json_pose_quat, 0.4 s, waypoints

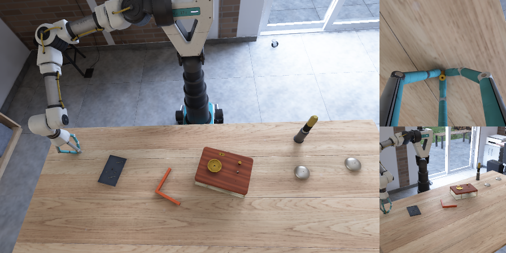R 419 -629 772, 0 0 -100, -53 85 0, 10, tips 0 -12 198, 10 6 198, -9 6 198. Base. Camera 880 70 1808, -49 -8 -86, -2 100 -9
{"arm": {"position": [0.419, -0.629, 0.772], "rotation": [0.001, 0.275, -0.961, 0.001], "gripper": 0.010, "thumb": [0.000, -0.012, 0.198], "index": [0.010, 0.006, 0.198], "middle": [-0.009, 0.006, 0.198]}, "base": [0.000, 0.000, 0.000]}

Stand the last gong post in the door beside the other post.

{"arm": {"position": [0.419, -0.629, 0.777], "rotation": [-0.001, 0.274, -0.962, 0.000], "gripper": 0.000, "thumb": [0.000, -0.007, 0.197], "index": [0.004, 0.002, 0.197], "middle": [-0.003, 0.002, 0.197]}}
